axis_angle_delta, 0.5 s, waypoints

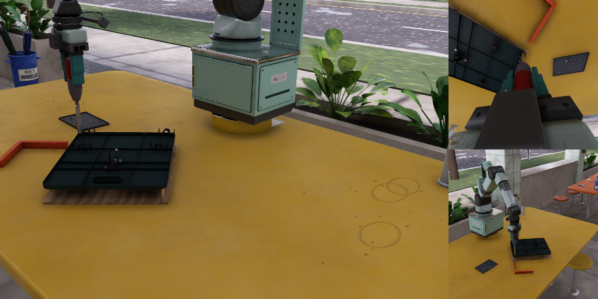R 465 -168 197, 0 1 -100, -7 -100 -1, 35. Camera 1030 854 479, -69 -61 -39, -67 74 2

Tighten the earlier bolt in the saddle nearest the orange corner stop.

position: 0.0 0.0 -0.3; gripper: 2.5
